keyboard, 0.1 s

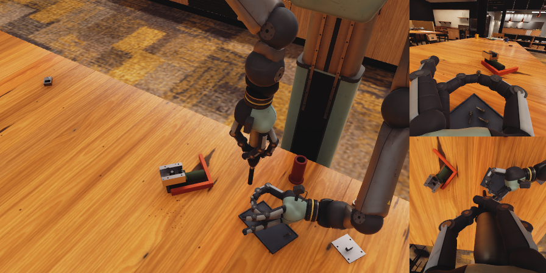R 107 637 638, -5 100 4, 91 6 -40, 26, tips 0 -6 144, 23 1 146, 0 37 145, -23 0 146. L 130 834 632, -97 1 22, 22 0 97, 0, tips 0 9 129, 23 -77 145, 0 -6 131, -23 -89 140. Base. Camera 1679, 0 69 73, 100 0 0

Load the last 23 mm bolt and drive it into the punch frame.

R> d2 f10 s1 e4 x15
